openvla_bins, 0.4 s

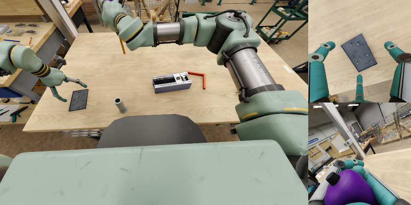R -200 -387 412, -58 -73 37, 36 17 92, 12, tips 0 3 136, -13 -8 58, 20 -14 86. L -467 -79 583, 4 35 94, 98 -22 4, 129, tips 0 73 147, 63 -36 147, -63 -36 147. Base. Camera 561, 0 -49 -87

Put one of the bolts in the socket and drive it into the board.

126 125 128 128 130 132 0 128 128 128 128 128 128 128 128 128 127 130 133 129 127 128 234 128 128 128 128 128 128 128 128 128 128 128 128
